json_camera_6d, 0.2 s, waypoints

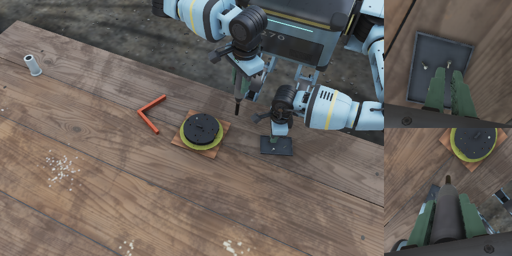R 138 -125 994, 2 58 81, -52 -69 50, 31. L 291 34 1237, 2 58 81, 7 -81 58, 10. Base. Camera 1068, -3 -58 -82
{"right": {"position": [0.138, -0.125, 0.994], "rotation": [-0.852, 0.436, -0.290, -0.523, -0.687, 0.504], "gripper": 0.031}, "left": {"position": [0.291, 0.034, 1.237], "rotation": [-0.998, -0.042, 0.056, 0.067, -0.813, 0.578], "gripper": 0.010}, "base": [0.000, 0.000, 0.000]}

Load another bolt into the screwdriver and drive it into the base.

{"right": {"position": [0.138, -0.125, 0.994], "rotation": [-0.852, 0.436, -0.289, -0.523, -0.688, 0.504], "gripper": 0.000}, "left": {"position": [0.291, 0.035, 1.240], "rotation": [-0.997, -0.043, 0.057, 0.068, -0.814, 0.577], "gripper": 0.010}, "base": [0.000, 0.000, 0.000]}
